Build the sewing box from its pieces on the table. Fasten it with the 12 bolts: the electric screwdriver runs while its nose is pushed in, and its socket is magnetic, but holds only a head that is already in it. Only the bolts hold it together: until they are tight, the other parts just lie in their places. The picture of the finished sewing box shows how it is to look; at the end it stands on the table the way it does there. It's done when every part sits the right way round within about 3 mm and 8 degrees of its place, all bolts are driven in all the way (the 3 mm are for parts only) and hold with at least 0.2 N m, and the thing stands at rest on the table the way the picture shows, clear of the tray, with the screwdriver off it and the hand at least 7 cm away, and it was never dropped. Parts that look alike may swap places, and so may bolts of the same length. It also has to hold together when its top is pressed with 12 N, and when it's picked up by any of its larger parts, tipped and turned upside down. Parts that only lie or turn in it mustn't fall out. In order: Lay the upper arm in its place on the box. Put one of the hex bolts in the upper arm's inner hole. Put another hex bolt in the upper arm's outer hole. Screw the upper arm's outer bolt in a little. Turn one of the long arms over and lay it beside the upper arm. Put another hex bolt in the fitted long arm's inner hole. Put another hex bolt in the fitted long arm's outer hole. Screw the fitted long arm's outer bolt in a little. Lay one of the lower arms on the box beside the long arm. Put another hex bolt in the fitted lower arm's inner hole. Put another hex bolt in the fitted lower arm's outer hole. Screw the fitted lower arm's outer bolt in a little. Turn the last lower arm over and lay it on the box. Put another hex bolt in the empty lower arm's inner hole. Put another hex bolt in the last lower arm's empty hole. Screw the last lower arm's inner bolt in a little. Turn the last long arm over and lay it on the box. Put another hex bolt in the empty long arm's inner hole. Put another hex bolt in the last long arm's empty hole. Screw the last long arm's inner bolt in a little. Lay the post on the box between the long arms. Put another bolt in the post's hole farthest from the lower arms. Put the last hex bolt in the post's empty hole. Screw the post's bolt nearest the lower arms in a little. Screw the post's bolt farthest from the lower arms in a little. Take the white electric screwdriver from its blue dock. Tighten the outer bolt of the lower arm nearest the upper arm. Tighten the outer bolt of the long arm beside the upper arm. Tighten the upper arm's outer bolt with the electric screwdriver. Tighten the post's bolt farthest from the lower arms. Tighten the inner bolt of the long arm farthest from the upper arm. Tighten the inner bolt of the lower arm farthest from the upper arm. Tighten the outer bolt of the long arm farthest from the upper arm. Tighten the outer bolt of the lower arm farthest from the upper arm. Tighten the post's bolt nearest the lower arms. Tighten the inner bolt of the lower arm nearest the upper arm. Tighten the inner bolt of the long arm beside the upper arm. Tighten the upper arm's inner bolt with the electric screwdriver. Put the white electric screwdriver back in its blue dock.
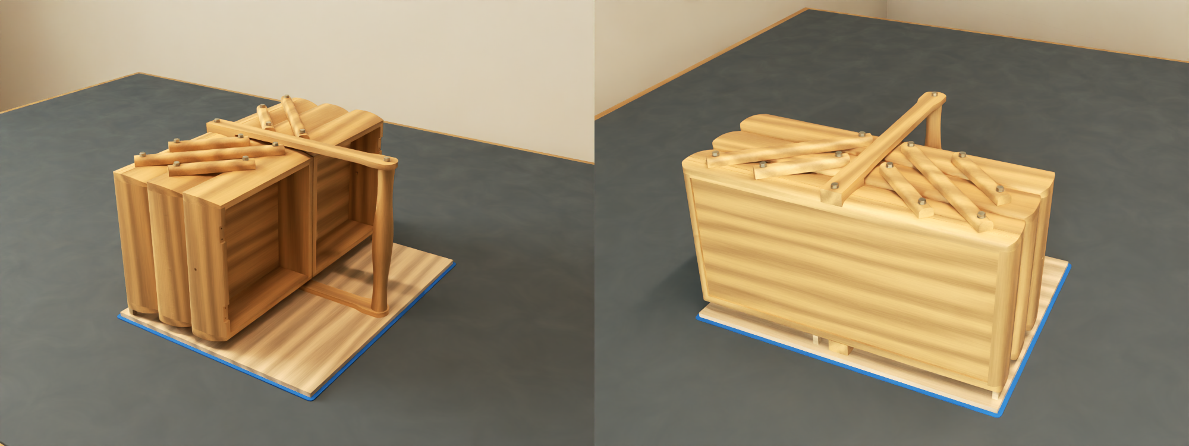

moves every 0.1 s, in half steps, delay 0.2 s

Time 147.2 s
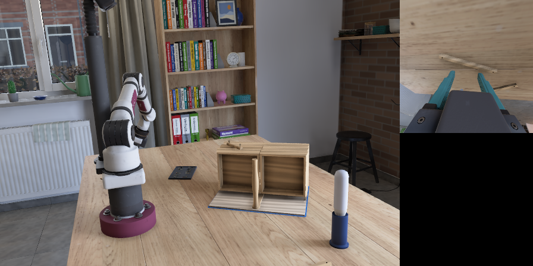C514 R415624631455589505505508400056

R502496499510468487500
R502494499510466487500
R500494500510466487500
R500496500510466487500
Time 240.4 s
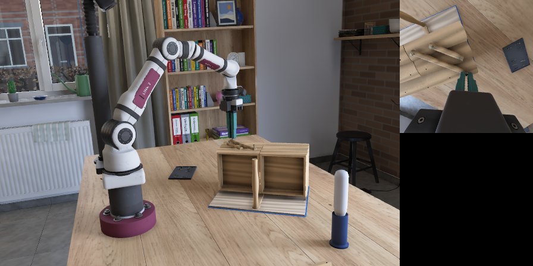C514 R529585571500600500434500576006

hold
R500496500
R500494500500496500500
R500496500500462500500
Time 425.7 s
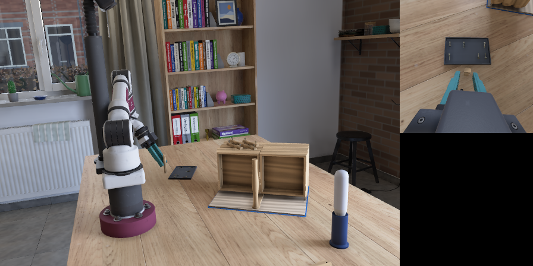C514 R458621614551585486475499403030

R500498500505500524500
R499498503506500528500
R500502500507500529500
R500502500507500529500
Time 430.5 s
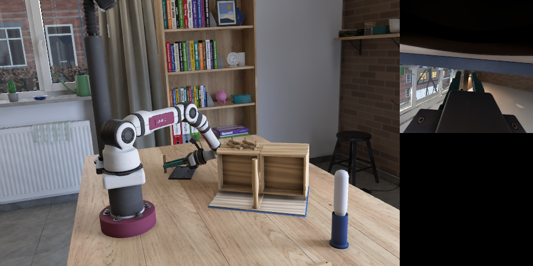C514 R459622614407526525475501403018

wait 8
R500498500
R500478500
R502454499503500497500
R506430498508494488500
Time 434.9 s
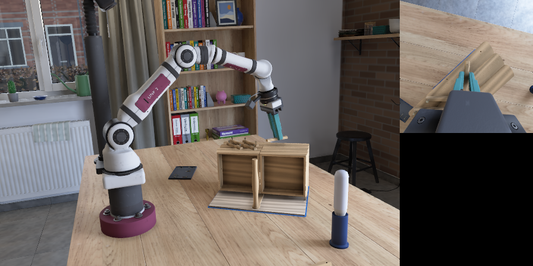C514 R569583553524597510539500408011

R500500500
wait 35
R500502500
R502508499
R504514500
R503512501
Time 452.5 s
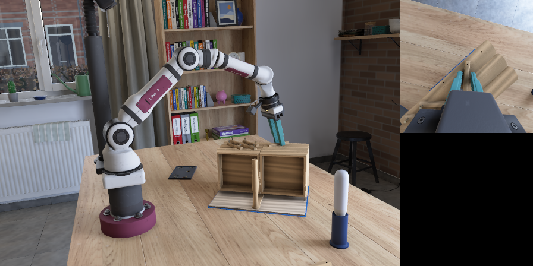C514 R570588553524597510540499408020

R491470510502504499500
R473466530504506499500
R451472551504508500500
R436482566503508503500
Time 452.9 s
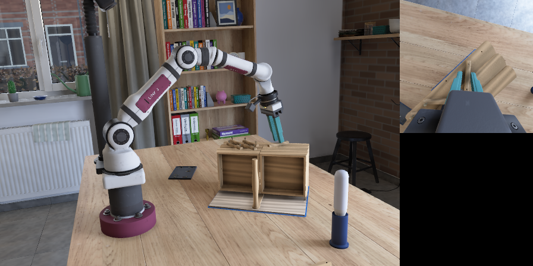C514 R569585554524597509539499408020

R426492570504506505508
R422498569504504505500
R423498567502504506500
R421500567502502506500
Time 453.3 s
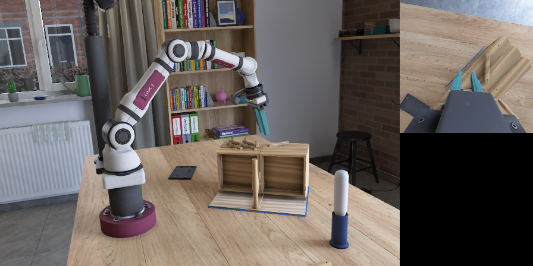C514 R557580567524596511534502406020

R421504572502502506500
R420510570502500506500
R419514568502500506500
R420518566502500506500
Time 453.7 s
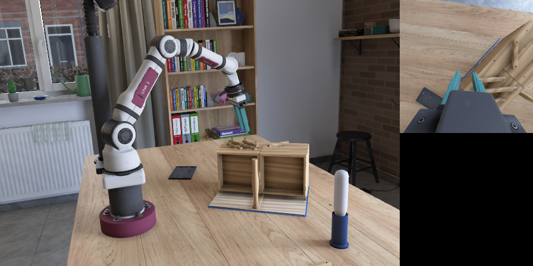C514 R541580581522597512531504405028

R420520566502500506500
R419524562502500506500
R419530557500500506500
R419534555500500506500
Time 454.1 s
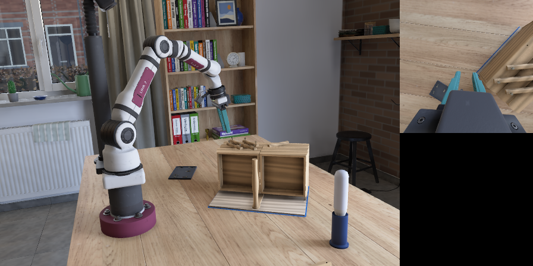C514 R526583593520597512531505405028

R418536554500500506500
R419542551500502504500
R422550548498504505500
R427560544498504505500
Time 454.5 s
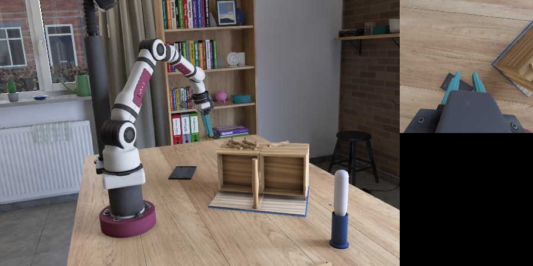C514 R507590607517598512530506405028

R430568540496506506500
R443576535496508506500
R459584527495510504500
R474582517495510504500
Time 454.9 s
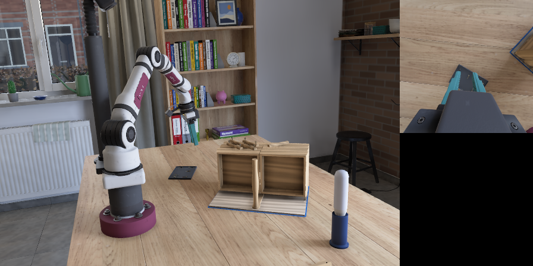C514 R493600615515598509527505404028

R487576505495510504500
R494560500495508504500
R497544499
R498524501
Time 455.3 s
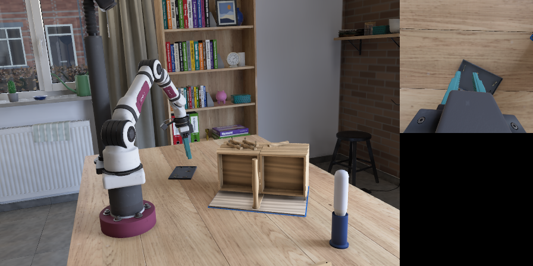C514 R485618620513599503519500402028

hold
R500502500
hold
hold
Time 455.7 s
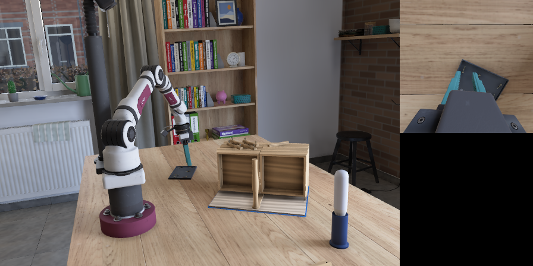C514 R485624620512599501517499402028

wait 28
R500500500500500500484
R500508504498500505500
R497518510498502511500
R496520512498502516500
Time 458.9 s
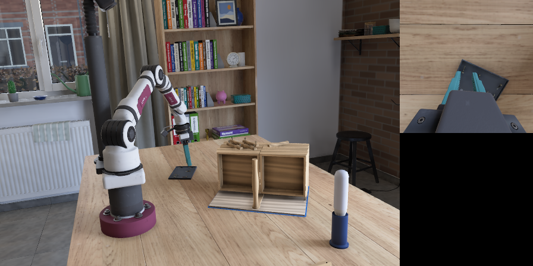C514 R485625620511599501518499402020

R495516509498500516500
R496510506500500511500
R498506505
R500502500
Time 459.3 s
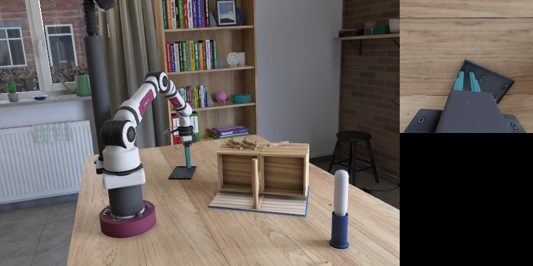C514 R484628622501600499517499401012

R499500492
R499500487
R502500489
R503500490
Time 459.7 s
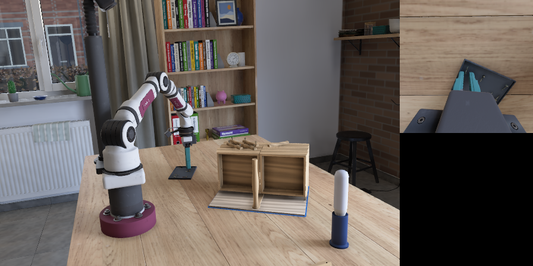C514 R484629621500600499517500401012

R502500493
R501496497
R501492502499500498506
R503486501500500489500
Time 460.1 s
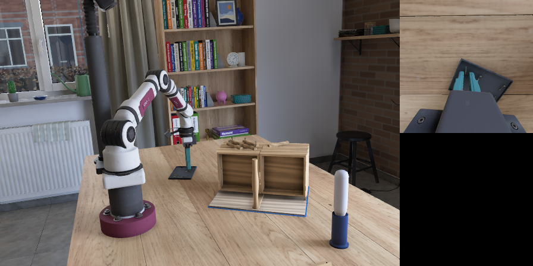C514 R484629619500600500517500401012

R503484503502500478500
R501484502503500480500
R497488503
hold
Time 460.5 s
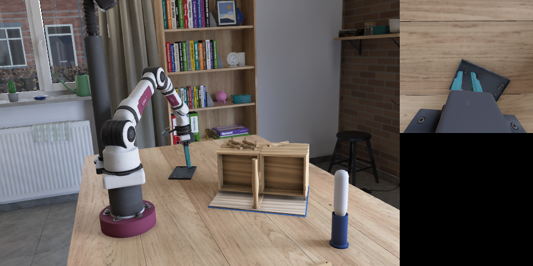C514 R485626620510600500517499401018

hold
hold
hold
hold
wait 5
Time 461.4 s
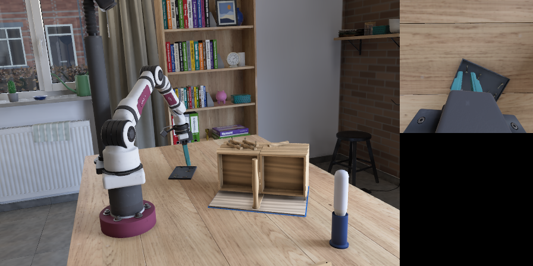C514 R484625620512599501517499401018

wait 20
R500502500500500500492
R500512500500498500500
R500522500
R499522498500496500500
R499516498
R500512500
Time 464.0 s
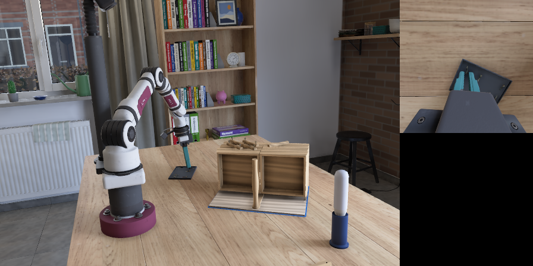C514 R484628620512599501518499402010

R500508500
hold
R500504500500500500490
hold
hold
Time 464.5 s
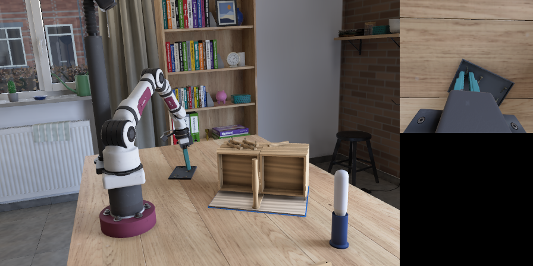C514 R484630620512599501519499402010

hold
R499504498
hold
hold
hold
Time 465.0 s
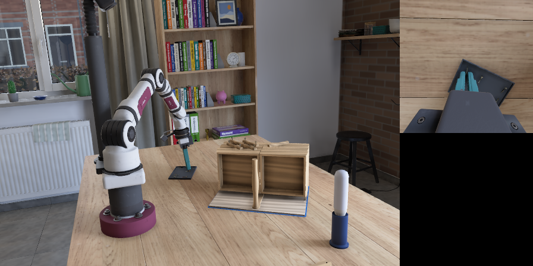C514 R484630620512599501519499402006

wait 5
R499502498
R499484498500500500500
R501462497
R501434497503504503500
R503414497507508506500
R512404491508512510500
R520402486508518514500
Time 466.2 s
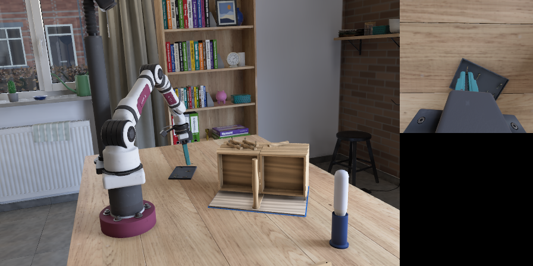C514 R484622620511599503518501402006

R533408474507522517500
R544414464505524519500
R552424456506526521500
R556434452507528523500
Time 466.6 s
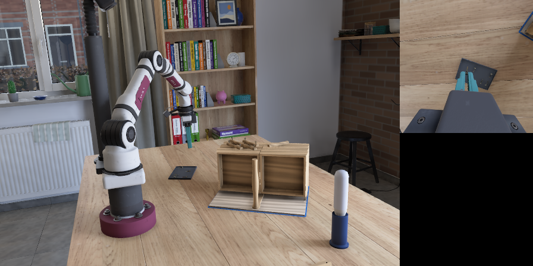C514 R487604618504600508508507401006

R556446450505530524500
R552456447505528524500
R552462447507528523500
R556464446509528522500
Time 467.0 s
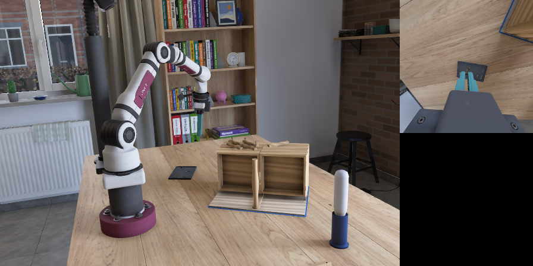C514 R500588607489598515484513402006

R555468444509526524500
R555472442509526524500
R555476442511526523500
R553478443512526521500
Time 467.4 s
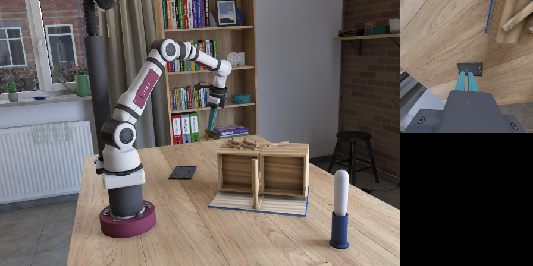C514 R511580595476594524463514408006

R551480444512526521500
R550482442513524523500
R548488442515524522500
R547492445517524521500
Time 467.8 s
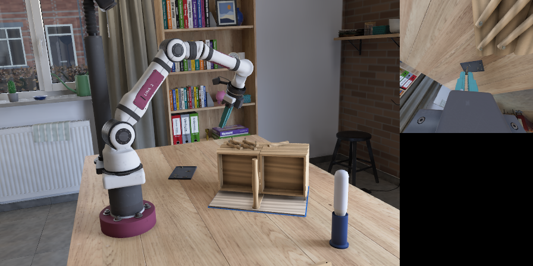C514 R522575583467586539443515419006

R545494444518524519500
R544492442518524519500
R539496442521524520500
R538498444521524520500
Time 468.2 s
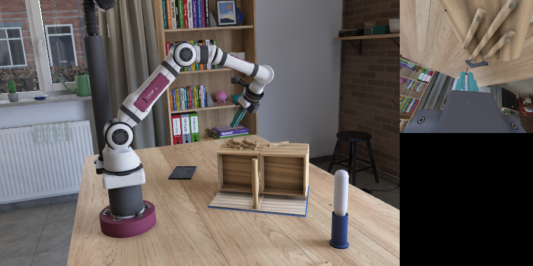C514 R532573571463575555428514432006

R536500445522522517500
R535502448522522517500
R532504451524522518500
R529506452524520518500
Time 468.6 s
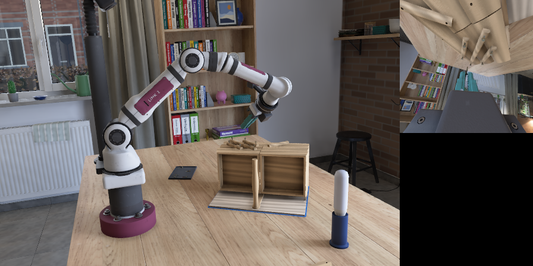C514 R541572559464559572415512448006

R526510456524520517500
R523512459524518517500
R518514469524516517500
R513516478520512514500
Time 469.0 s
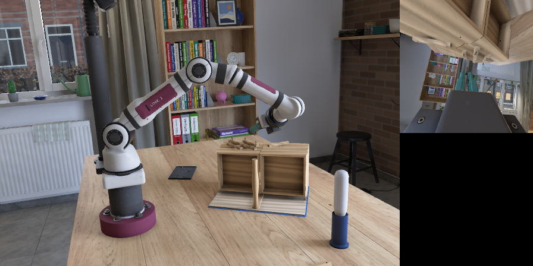C514 R547573548470541586407508464006

R508518488512508508500
R504518494506504504500
R503512497
hold
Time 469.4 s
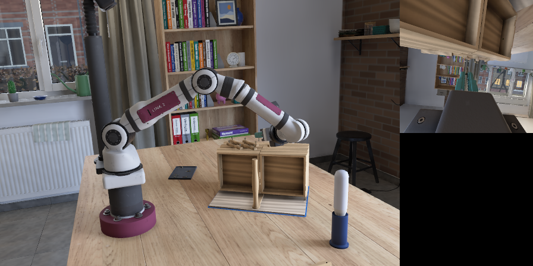C514 R550576543475526593404504473006

hold
hold
hold
R500500500501500502500
hold
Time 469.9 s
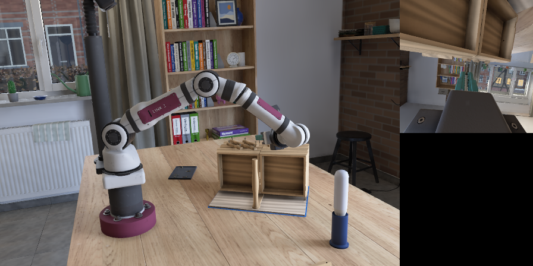C514 R550578543475524594404503474006

hold
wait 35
R509500507
R526500518
R535502523
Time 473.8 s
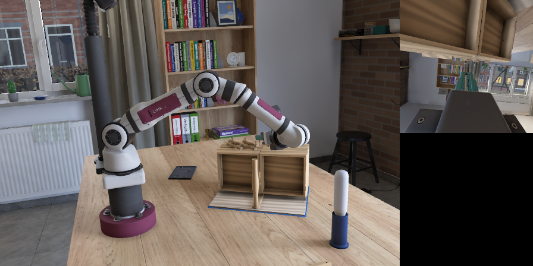C514 R550578543475524594404503474006

R537504522
R531504518
R523504515
R517504511
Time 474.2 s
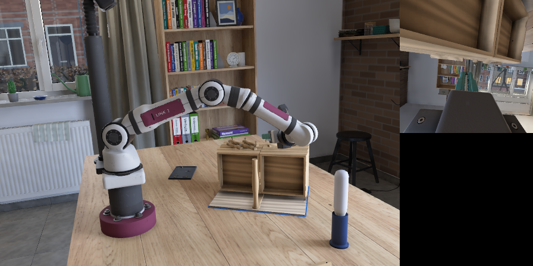C514 R557579547474524594404502473006

R512508508
R509510505
R506508504
R505504502
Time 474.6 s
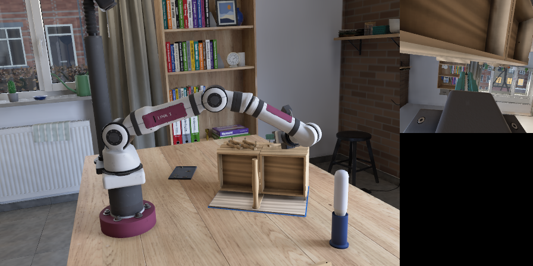C514 R560580549475524594404503474006

R503504501
R500504500
R500504500
R500504500
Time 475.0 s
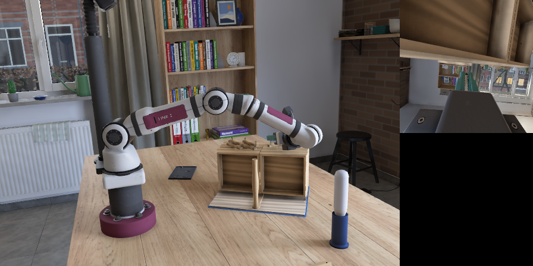C514 R561581550475524594404503474006

R500506500
hold
hold
hold
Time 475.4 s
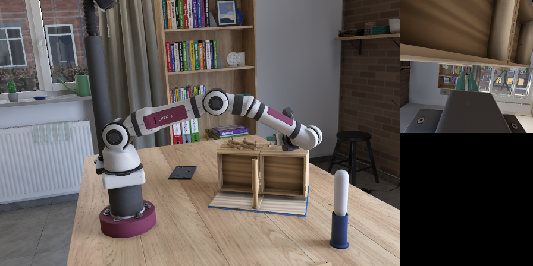C514 R561581550475523594404503474006

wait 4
R500502500
hold
R499502498
hold
R500502500
hold
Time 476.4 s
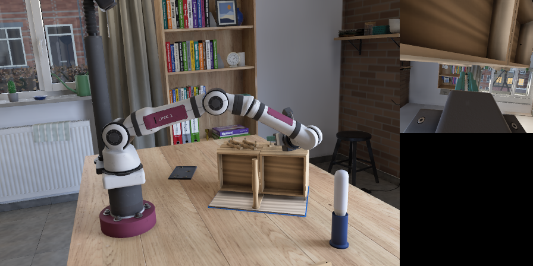C514 R561581550475523594403503474006

R501502502
R501502504
R500502504
hold
R498502501
R497502499
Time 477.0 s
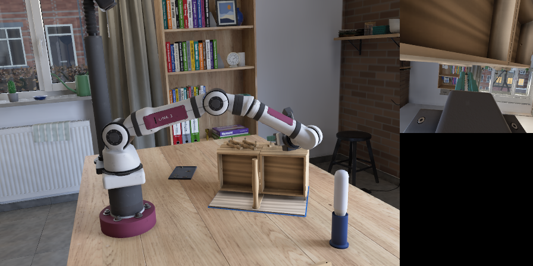C514 R561581550475524594404503474006

R499502498
hold
R501502497
R501504497
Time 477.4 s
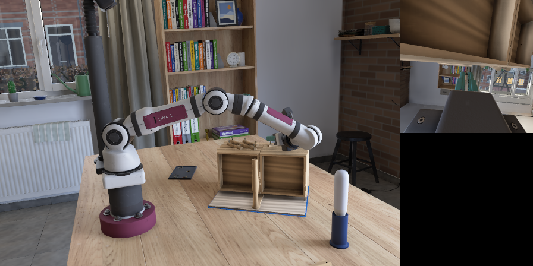C514 R561581550475523594404503474006

R500506500
hold
hold
hold
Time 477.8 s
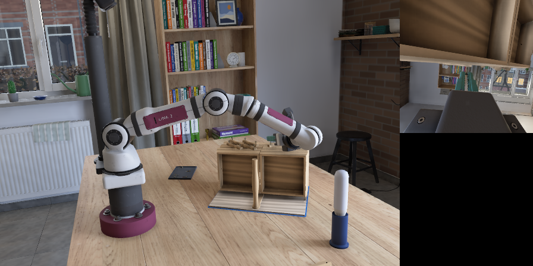C514 R561581550475523594404503474006

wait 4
R500504500
R499502498
R499502496
hold
R502504499
R503502503
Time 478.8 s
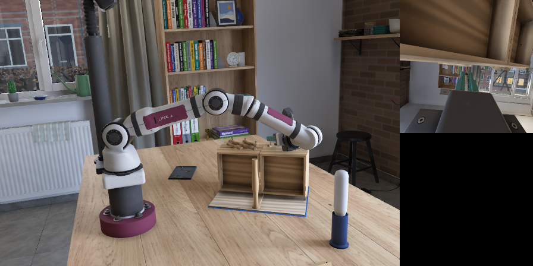C514 R561581550475523594403503474006

R504498505
R501498504
R499500503
R496500500
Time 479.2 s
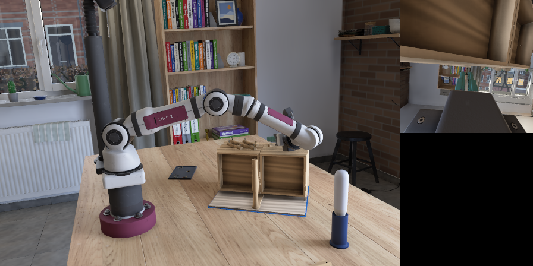C514 R562582550475524594404503474006

R495500498
R496500495
hold
R499498496
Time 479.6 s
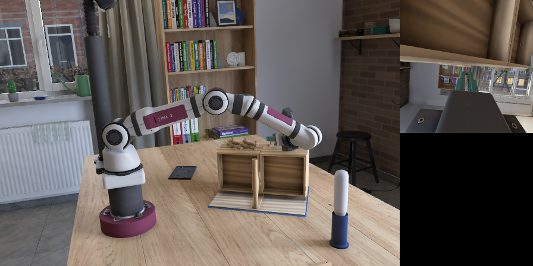C514 R561582550475524594403503474006

R500500496
R502502499
R503504503
R501502504
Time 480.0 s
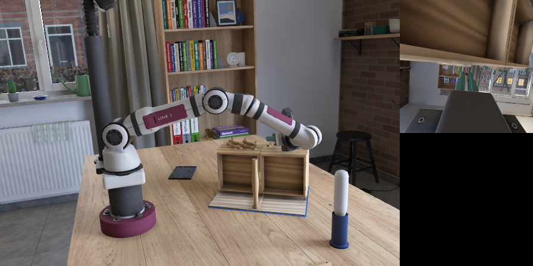C514 R561582549475524594404503474006

hold
hold
hold
hold
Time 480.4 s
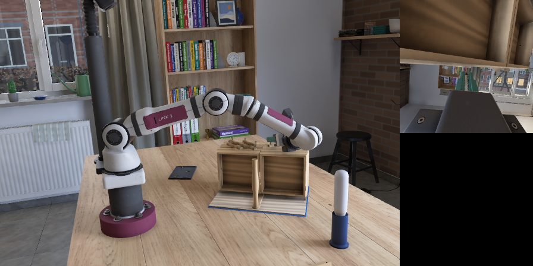C514 R561582550475524594404503474006

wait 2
R500502500
R500504500
R500506500
R498506501
R498506501
R498506501
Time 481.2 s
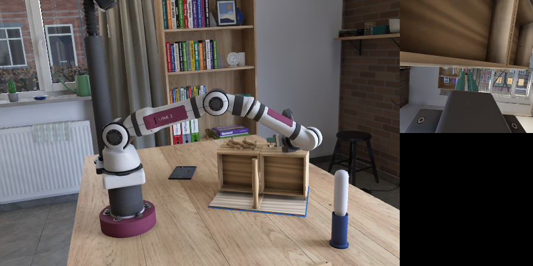C514 R561583550475524594404503474006

R500506500
R501504502
hold
R498502501
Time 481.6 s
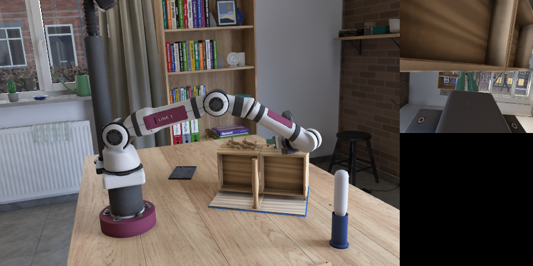C514 R561584550475524594404503474006

R497502499
R498502501
hold
R502504499
